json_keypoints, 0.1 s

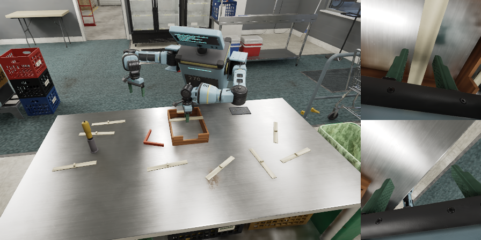R 420 -382 938, 1 -1 -100, -15 -99 0, 101. L 451 11 841, 0 0 -100, -86 -51 0, 44. Base. Camera 1532 400 1681, -74 -30 -60, -37 93 0
{"right": {"points": [419.4, -380.9, 1058.5, 429.2, -321.6, 938.2, 411.2, -441.6, 938.8]}, "left": {"points": [450.7, 11.6, 961.1, 423.3, -4.7, 841.1, 478.2, 27.5, 841.0]}, "base": [0.0, 0.0, 0.000]}

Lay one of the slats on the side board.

{"right": {"points": [442.6, -397.1, 1051.9, 466.1, -348.2, 931.6, 420.2, -447.9, 932.2]}, "left": {"points": [449.6, 11.5, 982.0, 422.2, -4.6, 862.0, 477.1, 27.5, 862.0]}, "base": [0.0, -0.2, 0.000]}
